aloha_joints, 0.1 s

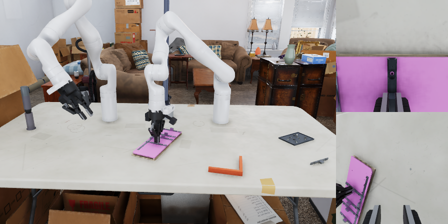R joints -12 31 8 96 -37 70 38, 506 -310 198, 0 53 -85, 0 -85 -53, 26. L joints 71 50 46 97 -44 52 -75, 415 -14 47, 0 0 -100, 93 -37 0, 7. Camera 1581 91 585, -94 -4 -33, -5 100 0
[1.247, 0.878, 0.803, 1.693, -0.771, 0.914, -1.317, 0.08, -0.216, 0.538, 0.148, 1.675, -0.641, 1.223, 0.667, 0.31]

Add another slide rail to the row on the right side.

[1.248, 0.879, 0.802, 1.693, -0.770, 0.912, -1.314, 0.00, -0.216, 0.538, 0.148, 1.674, -0.641, 1.223, 0.667, 0.31]
